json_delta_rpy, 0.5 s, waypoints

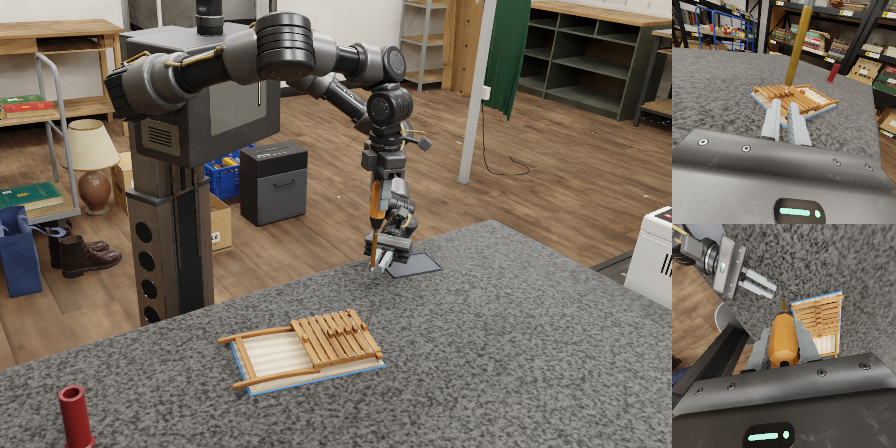R 540 -40 285, -2 -3 -100, 78 -62 0, 31. L 533 -3 101, 18 -98 -4, -98 -18 0, 12. Base. Camera 1051 -1158 829, -43 79 -44, 86 50 5

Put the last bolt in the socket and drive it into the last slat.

{"right": {"position": {"x": -3.3, "y": -54.0, "z": -50.0}, "rotation": {"roll": -0.1, "pitch": -0.2, "yaw": -0.3}, "grip": 0.00}, "left": {"position": {"x": -22.9, "y": 79.2, "z": 30.0}, "rotation": {"roll": 33.7, "pitch": 5.5, "yaw": 1.0}}}
